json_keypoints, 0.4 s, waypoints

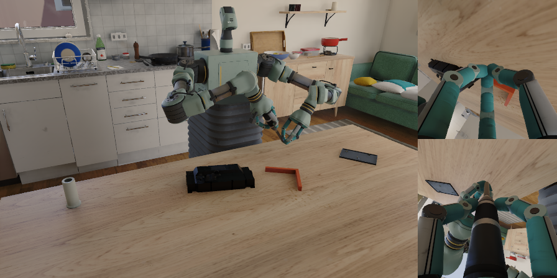R 427 13 173, 0 58 -81, -100 -1 -1, 24, tips 0 -22 146, 18 8 145, -15 7 144. L 429 94 79, 0 -58 -81, 0 81 -58, 0, tips 0 7 147, 4 -3 146, -4 -3 146. Base. Camera 1375 -708 625, -83 38 -41, 42 91 -1
{"right": {"points": [427.0, -56.6, 270.5, 448.7, 13.4, 173.0, 405.1, 12.9, 172.7], "thumb": [0.0, -22.2, 145.7], "index": [18.3, 8.5, 145.4], "middle": [-15.4, 7.2, 143.6]}, "left": {"points": [429.7, 164.5, 176.5, 429.5, 102.5, 73.2, 429.4, 86.3, 84.9], "thumb": [0.0, 6.8, 146.5], "index": [4.3, -3.4, 145.8], "middle": [-4.2, -2.9, 146.0]}, "base": [0.0, 0.0, 0.000]}

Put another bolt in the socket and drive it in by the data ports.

{"right": {"points": [442.3, -75.8, 299.9, 456.5, -6.2, 202.1, 428.0, -6.8, 201.7], "thumb": [2.0, 0.8, 133.7], "index": [-5.7, -12.6, 126.4], "middle": [-0.4, -3.8, 132.8]}, "left": {"points": [429.5, 164.5, 176.2, 429.3, 108.0, 69.0, 429.1, 81.0, 88.5], "thumb": [0.0, -9.6, 136.5], "index": [-14.6, 8.2, 131.7], "middle": [15.8, 8.9, 130.9]}, "base": [0.0, -0.1, 0.000]}
